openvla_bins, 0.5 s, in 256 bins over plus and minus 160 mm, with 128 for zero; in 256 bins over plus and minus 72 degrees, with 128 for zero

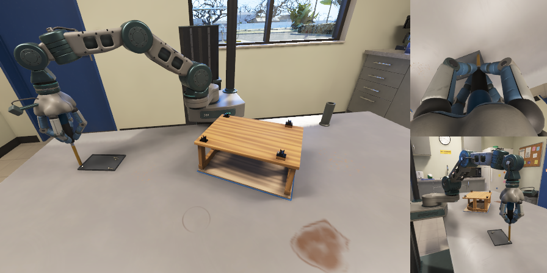R -476 2 648, 2 87 49, -35 -46 82, 16, tips 0 -18 155, 18 0 155, 0 18 155, -18 0 155. Base. Camera 448, -4 -86 -51

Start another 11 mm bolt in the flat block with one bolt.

154 118 153 101 136 156 3 128 128 128 128 128 127 128 128 128 128 128 127 128 128 128
